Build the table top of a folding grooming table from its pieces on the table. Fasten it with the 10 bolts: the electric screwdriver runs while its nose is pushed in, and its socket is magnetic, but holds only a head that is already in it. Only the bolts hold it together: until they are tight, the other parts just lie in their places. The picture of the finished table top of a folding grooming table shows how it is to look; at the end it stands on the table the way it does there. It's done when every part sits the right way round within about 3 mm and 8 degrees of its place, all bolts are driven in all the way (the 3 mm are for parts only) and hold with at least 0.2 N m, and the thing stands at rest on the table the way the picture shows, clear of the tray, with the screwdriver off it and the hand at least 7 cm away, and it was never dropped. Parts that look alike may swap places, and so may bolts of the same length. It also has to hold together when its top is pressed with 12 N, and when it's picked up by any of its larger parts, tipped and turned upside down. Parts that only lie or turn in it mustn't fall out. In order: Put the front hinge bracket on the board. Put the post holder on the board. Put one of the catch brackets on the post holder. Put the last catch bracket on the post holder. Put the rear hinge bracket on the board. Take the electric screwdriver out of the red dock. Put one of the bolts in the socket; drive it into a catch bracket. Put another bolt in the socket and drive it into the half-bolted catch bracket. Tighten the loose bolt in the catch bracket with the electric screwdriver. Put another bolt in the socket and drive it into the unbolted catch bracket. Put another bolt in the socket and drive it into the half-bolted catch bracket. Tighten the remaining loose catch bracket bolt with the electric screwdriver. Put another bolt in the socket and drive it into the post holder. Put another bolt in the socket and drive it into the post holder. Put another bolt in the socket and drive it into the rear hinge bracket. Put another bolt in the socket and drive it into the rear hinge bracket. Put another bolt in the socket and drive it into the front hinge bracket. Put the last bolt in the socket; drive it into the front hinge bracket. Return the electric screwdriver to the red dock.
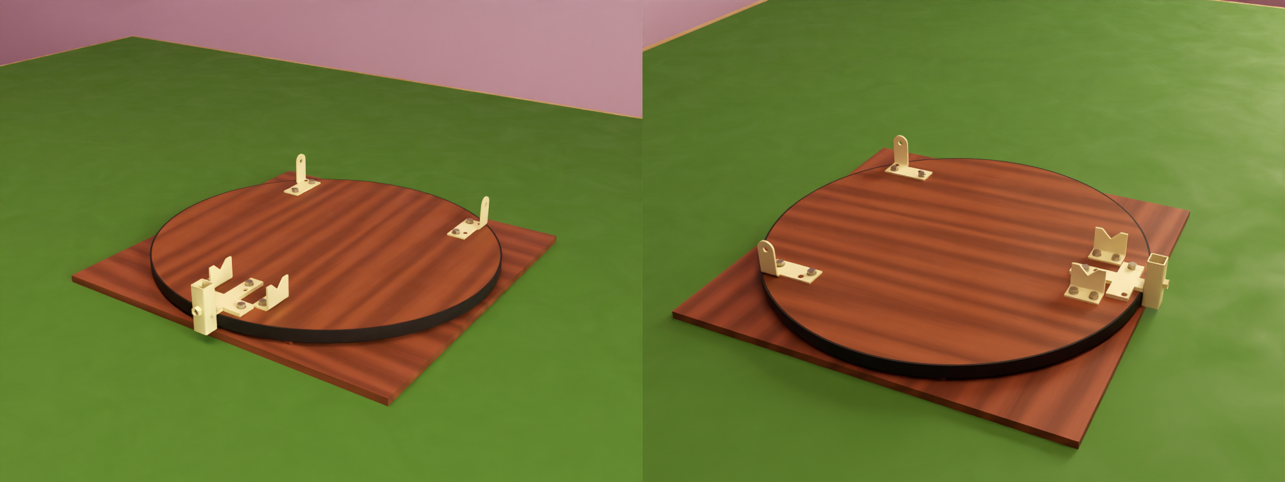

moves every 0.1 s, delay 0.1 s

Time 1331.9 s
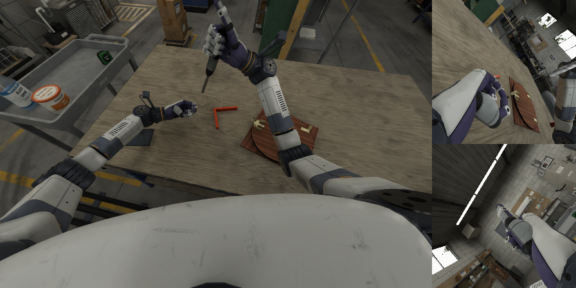C560 R496545353431463438448467579000t568594580i522536566m506532559r489529556l473536568e569613298 L481621360593506465466483407000t518460606i519448608m506456566r490458559l478459553e397600279

R493521498502495500500 L500500500498506501500
R490530497503494500500 L500500501498507502500
R489532496503493500500 L500499501498506501500
R490529495503494500500 L500499500
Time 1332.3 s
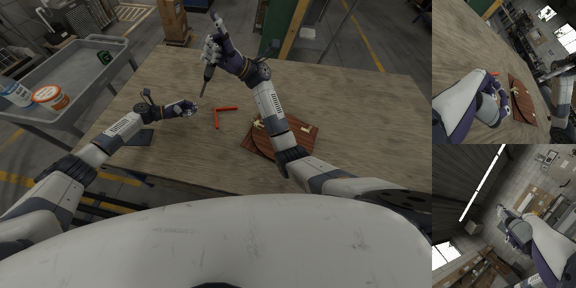C560 R493552352435464434444465575000t568594580i522536566m506532559r489529556l473536568e566615297 L481621359591506458460480410000t518460606i519448608m506456566r490458559l478459553e399599282

R492524495503495500500 L500500499500501500500
R493519496502496500500
R495513497502497500500
R498506498501498500500
